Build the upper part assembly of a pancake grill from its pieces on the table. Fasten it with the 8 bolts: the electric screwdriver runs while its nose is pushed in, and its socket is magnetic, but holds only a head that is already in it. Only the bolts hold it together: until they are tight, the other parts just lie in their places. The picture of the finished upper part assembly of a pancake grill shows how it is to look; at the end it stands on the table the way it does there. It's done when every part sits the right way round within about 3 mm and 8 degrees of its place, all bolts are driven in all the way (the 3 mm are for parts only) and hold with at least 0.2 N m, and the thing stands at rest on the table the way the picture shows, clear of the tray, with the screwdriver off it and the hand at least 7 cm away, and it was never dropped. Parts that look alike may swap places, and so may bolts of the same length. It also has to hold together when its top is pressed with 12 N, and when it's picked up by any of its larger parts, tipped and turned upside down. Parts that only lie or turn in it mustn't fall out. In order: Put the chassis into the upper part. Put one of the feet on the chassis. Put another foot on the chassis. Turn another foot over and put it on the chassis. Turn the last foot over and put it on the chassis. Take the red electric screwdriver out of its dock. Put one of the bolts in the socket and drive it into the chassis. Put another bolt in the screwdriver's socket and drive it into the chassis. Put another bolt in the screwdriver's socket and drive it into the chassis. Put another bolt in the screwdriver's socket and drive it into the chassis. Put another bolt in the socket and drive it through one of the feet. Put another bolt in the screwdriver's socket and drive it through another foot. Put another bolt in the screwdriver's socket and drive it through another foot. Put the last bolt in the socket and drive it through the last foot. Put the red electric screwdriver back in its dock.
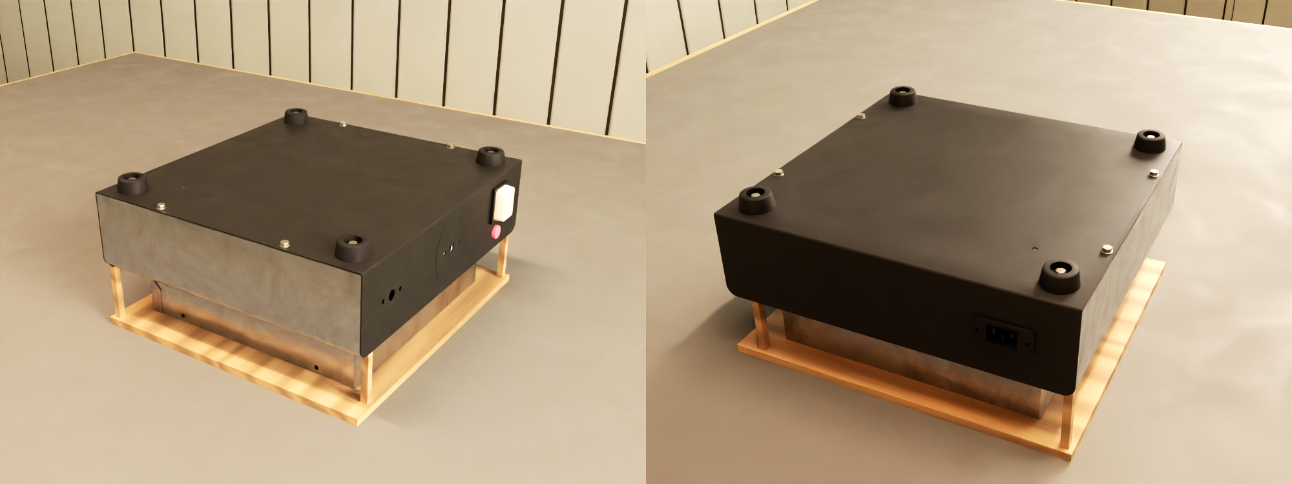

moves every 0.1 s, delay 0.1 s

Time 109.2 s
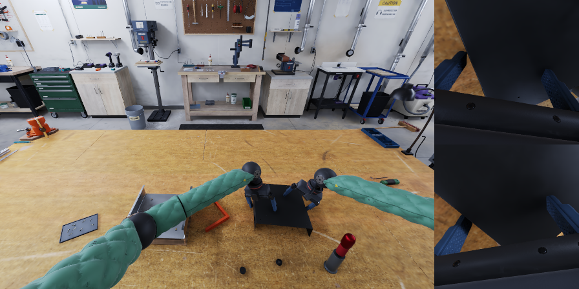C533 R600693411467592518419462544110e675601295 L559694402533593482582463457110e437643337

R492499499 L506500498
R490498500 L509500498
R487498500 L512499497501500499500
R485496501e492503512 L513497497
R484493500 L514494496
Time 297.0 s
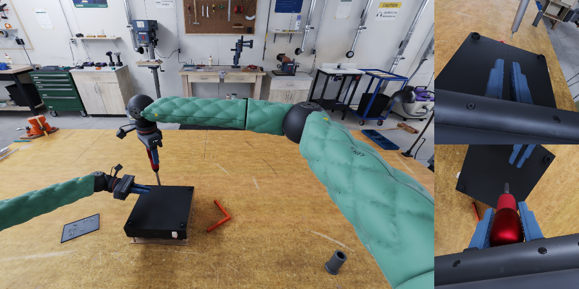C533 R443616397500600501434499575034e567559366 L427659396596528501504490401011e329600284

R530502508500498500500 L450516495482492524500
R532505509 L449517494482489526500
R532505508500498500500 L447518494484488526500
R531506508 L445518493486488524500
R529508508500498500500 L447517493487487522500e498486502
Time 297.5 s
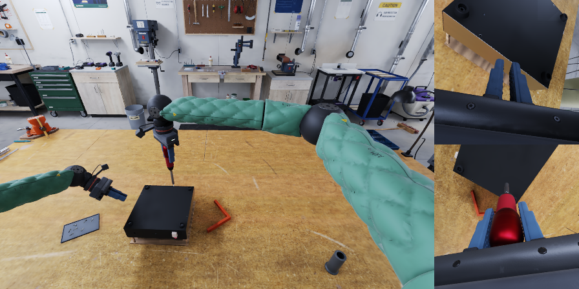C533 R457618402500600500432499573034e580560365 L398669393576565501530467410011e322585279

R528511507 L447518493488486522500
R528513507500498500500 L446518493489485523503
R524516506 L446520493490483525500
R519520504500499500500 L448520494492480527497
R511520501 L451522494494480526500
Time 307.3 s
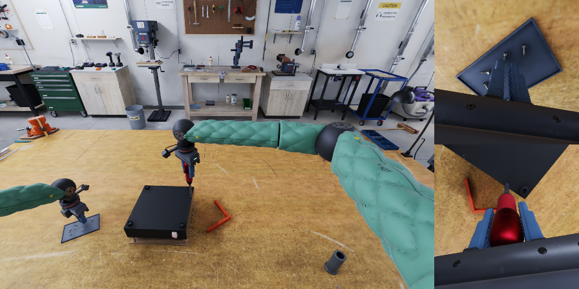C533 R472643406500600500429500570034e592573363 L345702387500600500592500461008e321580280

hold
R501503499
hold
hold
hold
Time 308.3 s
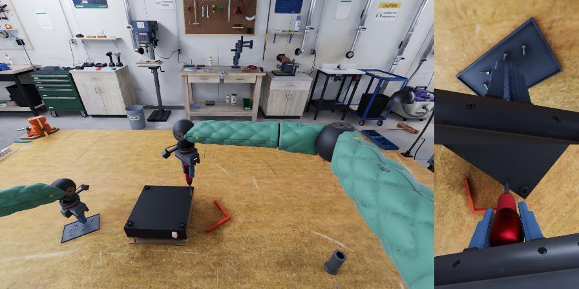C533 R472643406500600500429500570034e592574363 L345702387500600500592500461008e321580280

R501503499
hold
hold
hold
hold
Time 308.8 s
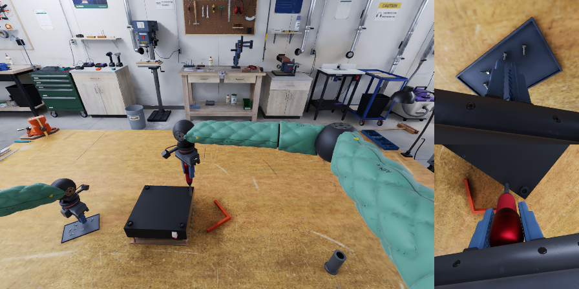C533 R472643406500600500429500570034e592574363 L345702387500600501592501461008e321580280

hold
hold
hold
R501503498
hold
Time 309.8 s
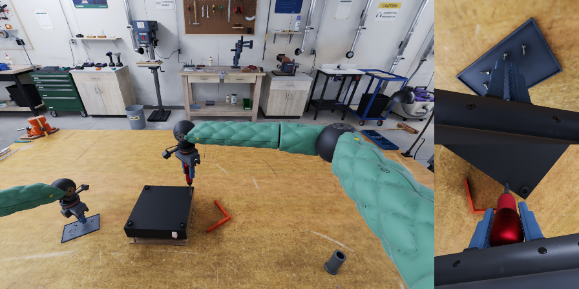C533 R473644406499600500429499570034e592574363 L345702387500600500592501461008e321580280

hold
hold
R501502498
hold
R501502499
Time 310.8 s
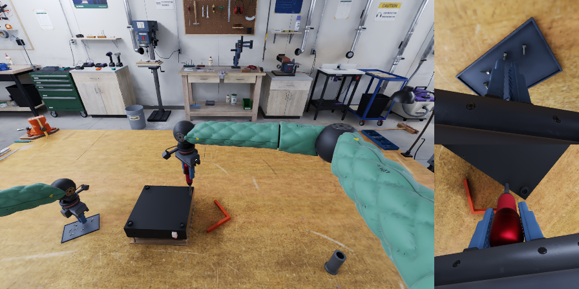C533 R473644406500600500429500570034e592574363 L345702387500600501592501461008e321580280

hold
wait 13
R501500499 L500501500
R501496499 L498505500
R501493499 L498508500500499500500
R501491498 L499507500
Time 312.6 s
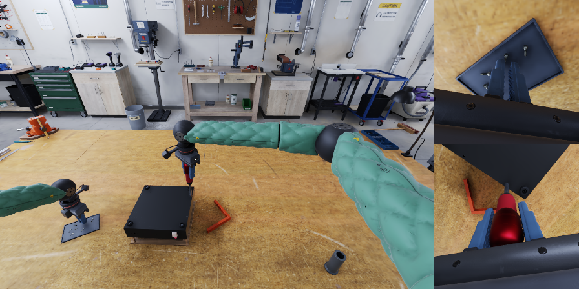C533 R473643406500600500429500570034e592574363 L344703388500600500592500461008e322581281

R501487498 L500503499
R501484498 L501499498500500501500
R501489498
R501494499
hold
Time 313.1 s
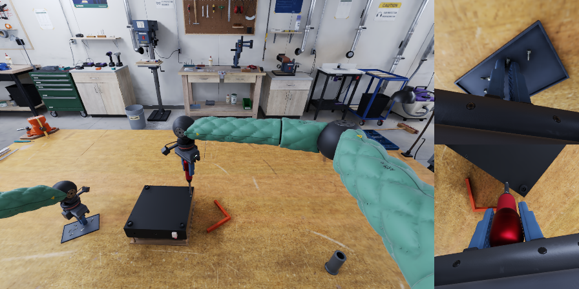C533 R473639406499600500429499570034e593571363 L344705387499600500593501462008e322582281

L500499500500500500492
hold
hold
hold
hold
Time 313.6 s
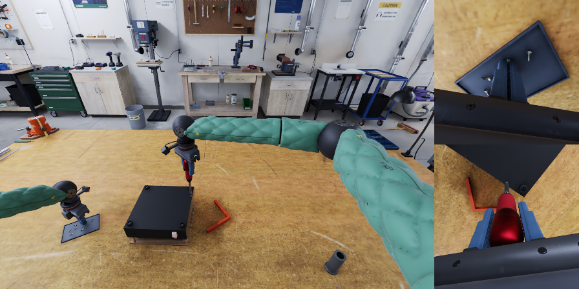C533 R473639406499600500429499570034e592571363 L344706388499600500592501462002e322582281

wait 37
R501497499 L501497499
R501493499 L501491499
R500488498500501500500 L501483499500501499500
R498483498500502500500 L503474499500505494500
R494479497500503500500 L507466499501510488500
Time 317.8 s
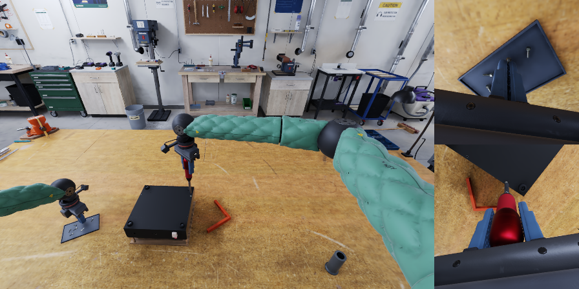C533 R472636406499600500430500571034e593570363 L344701387501600500592499461002e322581280

R489477495500503500500 L514457500502514483500
R485477493500504500500 L523453501503516480500
R481478493500504500500 L534456503504517479500
R480479494500505500500 L543462503504516480500
R479480494500505500500 L549468504505514481500e505503512
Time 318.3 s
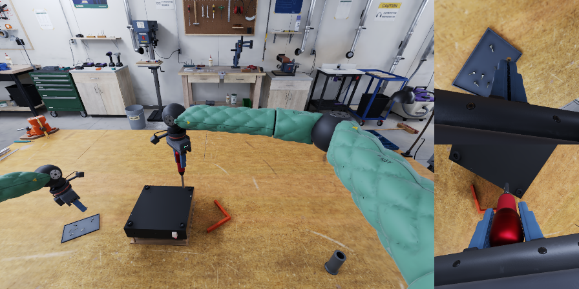C533 R464625404500600500435500576034e587565364 L355680389533595501574475437002e318577273

R479482494500505500500 L551474505506513482500
R477482493500505500500 L555476505508514480500
R477484492501505500500 L555480504510514479500
R475483492501505500500 L556480504511514478500
R476486493500506500500 L554482504512513479500e510518518
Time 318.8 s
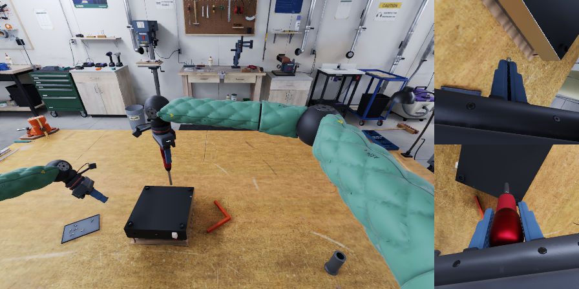C533 R452618400500600500442500582034e576561365 L383669392563577501544465417002e320579275

R477491493500506500500 L557483504514512478500
R481499494500505500500 L556484505514511477500
R488506495 L557487505513509479500
R497510498500502501500 L555491505513507482500e516529522
R501509498 L555496504514506482500
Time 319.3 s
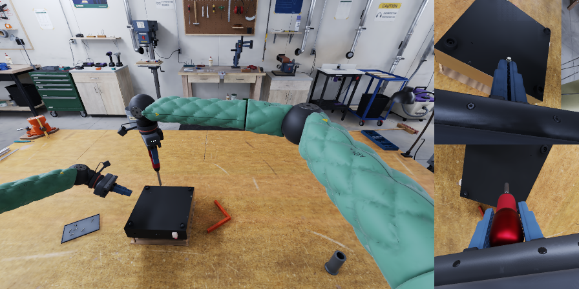C533 R442617398500600500449500586034e566560366 L412661395588548501514476404002e324589281

R502506498 L553498503514506481500
R501501498 L550500501514505482500
L543501500512503484500
L532501499508501490500e518526513
L523501498504500495500
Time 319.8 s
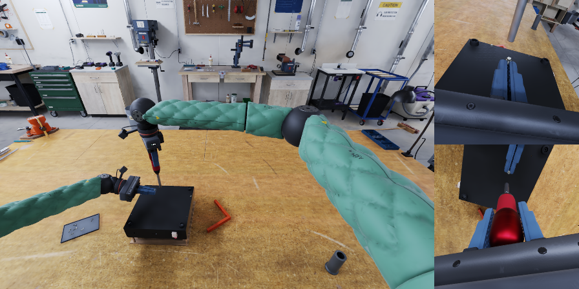C533 R442620398500600500450500586034e566562365 L437661397598519500500498400002e332605288

L512499499
hold
hold
R501498499
R501498499
hold
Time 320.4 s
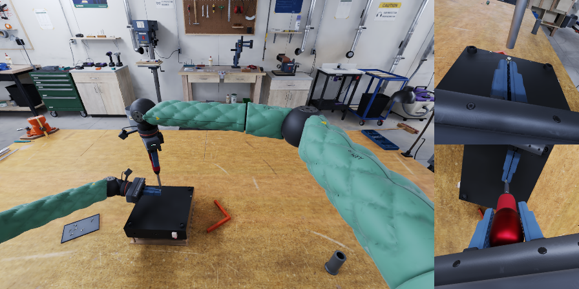C533 R442620398500600500450500586034e565562366 L441662397599517501501500400002e334609289

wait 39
R501499498 L501497499
R500500498501500499500 L502496499
R499501497 L502495500
R499500497 L502495500
hold
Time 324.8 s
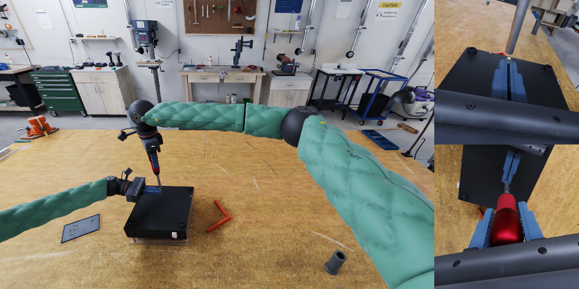C533 R441621397501600501450500586034e565562366 L441661397599517501501500400002e334608289

L501497499
R502498499
hold
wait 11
L502498499
L502496499
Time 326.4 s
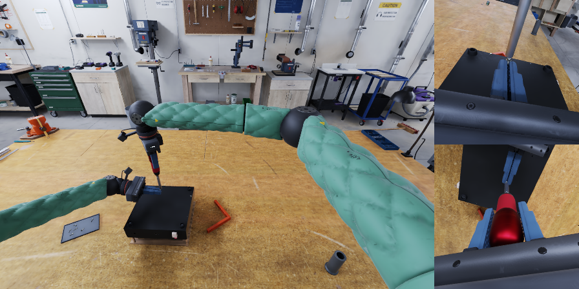C533 R441622397501600501450500586034e565563366 L442660397599517501501500400002e334608289

L502494500
hold
hold
hold
hold
Le506510504
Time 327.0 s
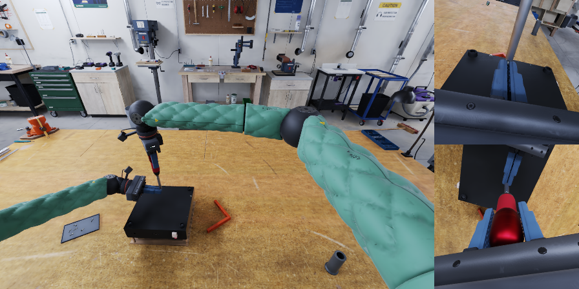C533 R441622397501600501450500586034e565563366 L442660397599517501501500400002e334608290

R501498498 L501497499
hold
L501496499
hold
hold
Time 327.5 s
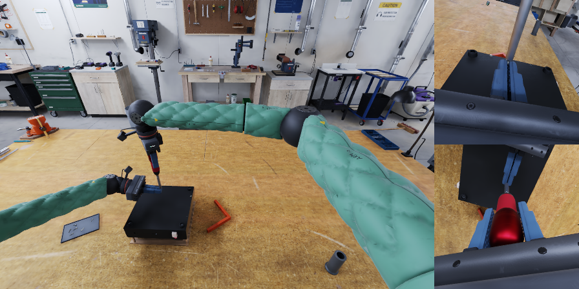C533 R441621397501600501450500586034e565562366 L442659397599517501501500400002e334609289

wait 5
R501499499500505500500 L501498499
R501499499500514500500
R501499499500519501500
R501498499500521501500 L501497499
R501498499500521500500
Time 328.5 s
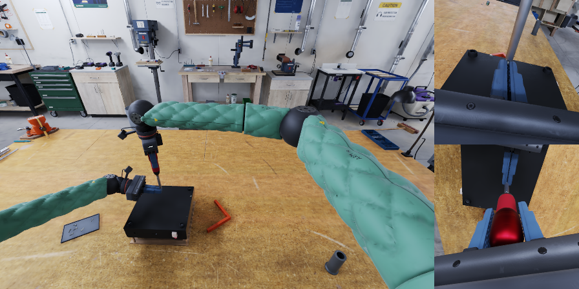C533 R441621397501600501465500594034e564562366 L442659397599517501501500400002e334609289

R501498498500521500500
R501499498500521501500 L501498499
R501499499500520501500
R501499499500520500500
R501498499500521500500 L501497499
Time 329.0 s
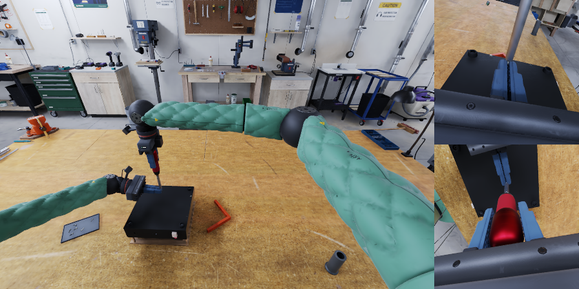C533 R441621397501600500503499600034e564563366 L442659398599517501501500400002e334609289

R501498499500521501500
R501498499500520501500
R501498498500521500500
R501498498500521500500 L501497499
R501497499500520500500 L501497499
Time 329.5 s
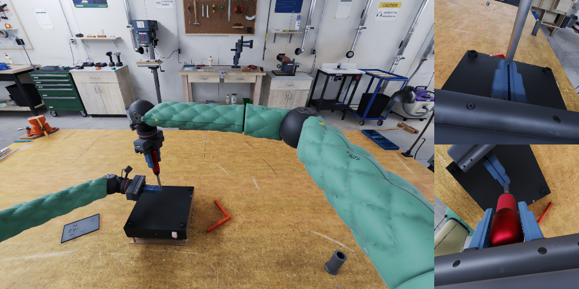C533 R441621397501600500541499591034e564563366 L442659398599517501501500400001e334609289

R501498499500520500500
R501498498500515500500
R502498498500507501500 L501497499
hold
hold
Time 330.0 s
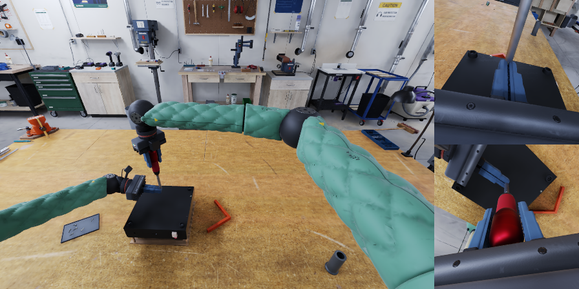C533 R441621397501600500565499576034e565563366 L442659398599517501501500400001e334608289

hold
hold
hold
L501497499
hold
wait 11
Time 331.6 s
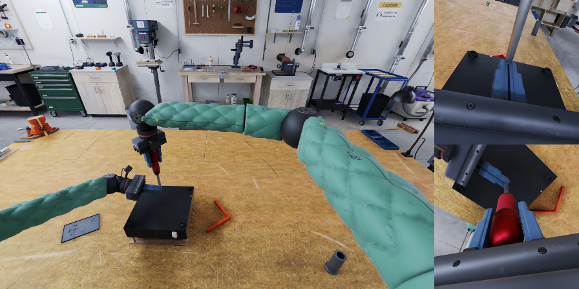C533 R441621397500600500565499576034e565563366 L442658398599517501501500400000e334608289

hold
hold
L501497499
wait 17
L501498499500500500514
L501498499500500500511
hold
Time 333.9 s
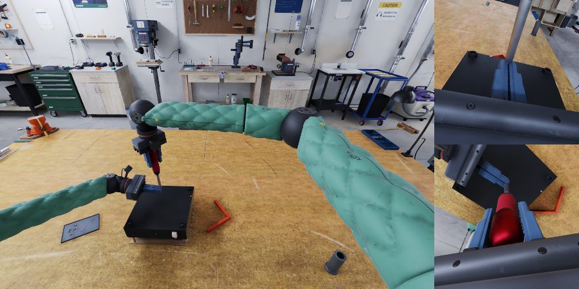C533 R441621397500600500565500576034e565563366 L442658398599517501501500400000e334608289

hold
R501495499 L498498498
R501491499 L491497498499500501500
R500488499 L481496498495499505500
R500486498 L470496498490497510500
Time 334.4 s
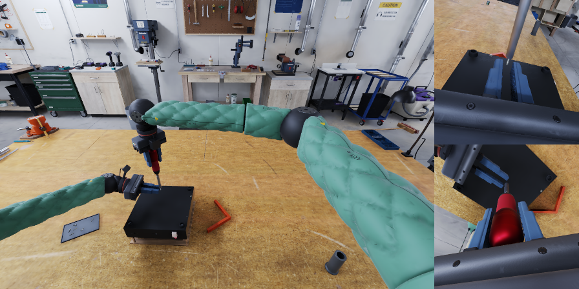C533 R441620397500600500565500576034e565563365 L439658397598518501501498400012e333608288

R497487495500499500500 L460496497485496515500
R490490491500498500500 L454497496481494519500
R483495487500497500500 L450499495480492520500
R478500484500496500500 L448503494482491519500e491472496
R475503482500496500500 L448509494482490520500
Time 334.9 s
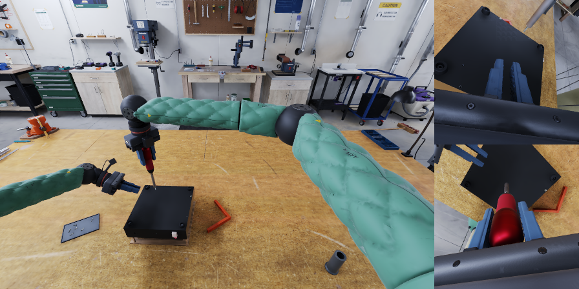C533 R436616394501600499563500578034e561561366 L415658396589546501517470406012e325592283

R475505482500496500500 L448512494481487523500
R475506482500495500500 L450516493481484524500
R476507482500496501500 L449518493483483524500
R477509482500496501500 L451520493485482523500
R478513483500495500500 L451521494486480523500
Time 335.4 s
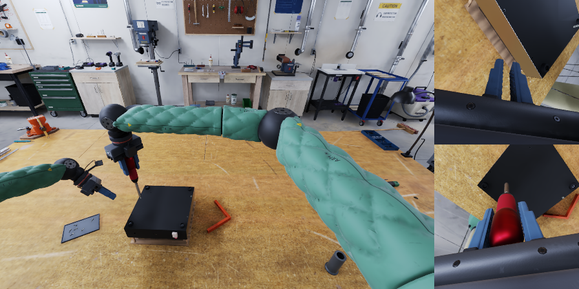C533 R422621385500600499557500582034e549563365 L388667393563578501555456429012e321580277

R480516485500495500500 L452523494487480522503e502494507
R483519487500496500500 L452526494489481522500
R490519492 L455530494492480522496
R496517495501498501500 L461535494494479522500
R500514497 L468540495495477522500
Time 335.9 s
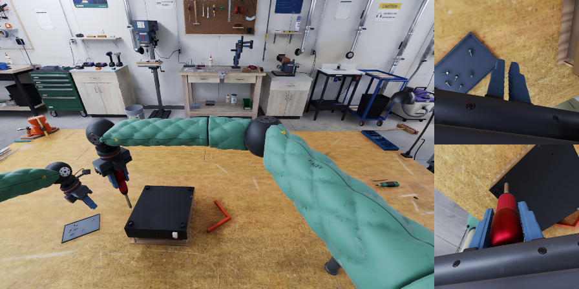C533 R413632379501600499551500586034e540569363 L362682390528596501590474465008e320576276

R502510499 L480542497497478521500
R502505499 L489538498498483517500e513513527
L496527499499491510500
L500515499
L501506497
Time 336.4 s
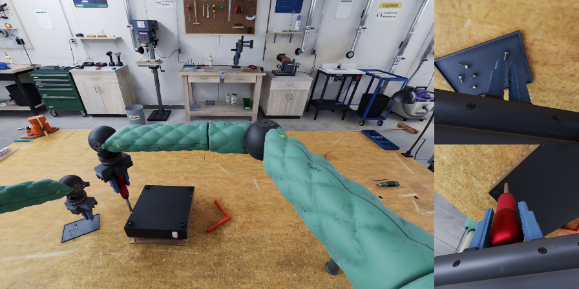C533 R413636378500600500550500587034e540571362 L353700389500600500600500493008e323579283

R500497498
hold
hold
hold
hold
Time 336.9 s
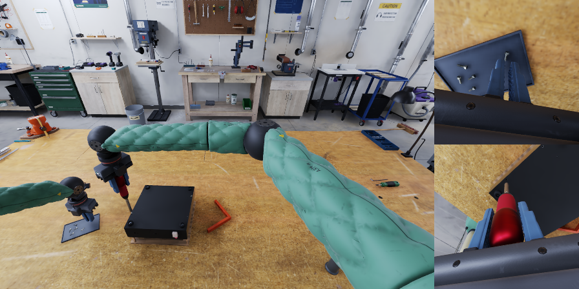C533 R413636379500600500550500587034e539571363 L353701389500600500600500493008e323580283

hold
hold
hold
hold
hold
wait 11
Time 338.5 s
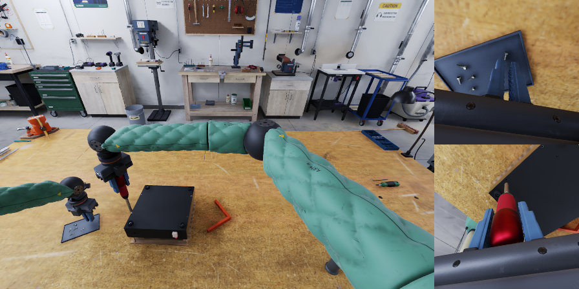C533 R413636379500600500550500587034e539571362 L353701389500600500600500493008e323580283

hold
hold
hold
hold
hold
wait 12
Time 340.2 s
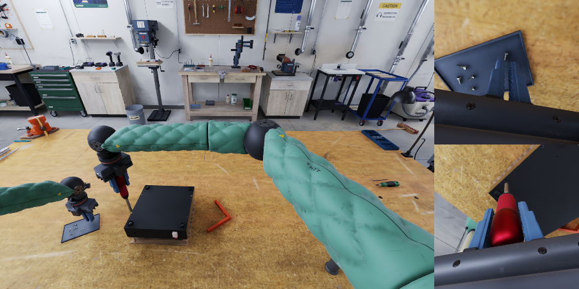C533 R413636379500600500550500587034e539571362 L353701389500600500600500493008e323580283

hold
hold
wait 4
R501498499
R499500501
R497503502
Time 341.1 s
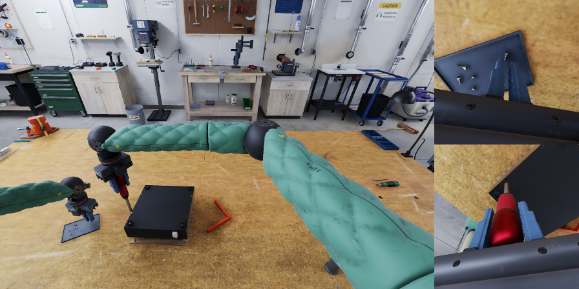C533 R413636379500600500550500587034e539571362 L353701389500600500600500493008e323580283

R498504501
R500503499
R501501499
hold
hold
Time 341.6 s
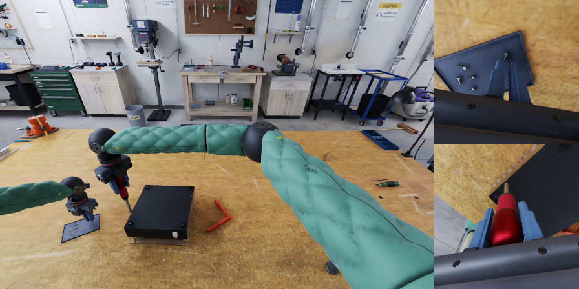C533 R412639380500600500550500587034e538573362 L353701389500600500600500493008e324580283

hold
L501498499
hold
hold
hold
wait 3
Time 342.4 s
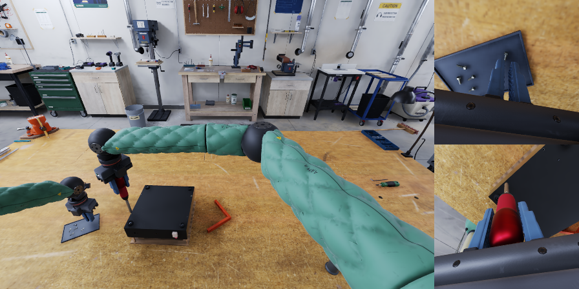C533 R412639380500600500550500587034e538573362 L353701389500600500600500493008e324580283

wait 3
R501498498
R500498498
R500500498
R501501499
R502502499
R501502498
R501502498
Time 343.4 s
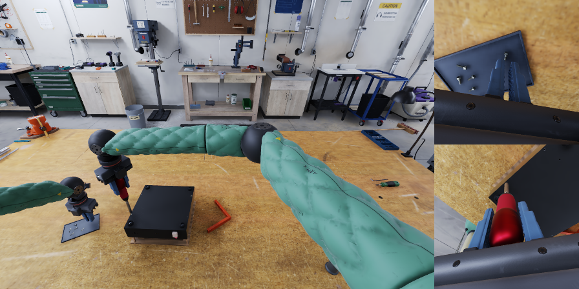C533 R412640380500600500550500587034e538573362 L353701389500600500600500493008e324580283

R501502498
R501502499
R501497499
hold
hold
